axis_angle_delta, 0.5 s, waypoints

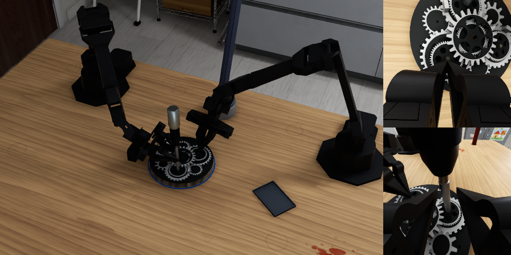R 343 -12 88, -3 91 -40, 100 7 7, 30. L 241 24 43, 37 -16 -91, -5 -99 15, 0. Camera 1323 502 1231, -66 -31 -68, -41 91 -1

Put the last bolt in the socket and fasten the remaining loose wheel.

right position: -0.1 -0.2 -0.2; rotation: 0.03 0.09 -1.00 20.3; gripper: 1.1
left position: 0.0 0.0 0.0; rotation: -0.64 -0.08 -0.77 0.1; gripper: 0.0
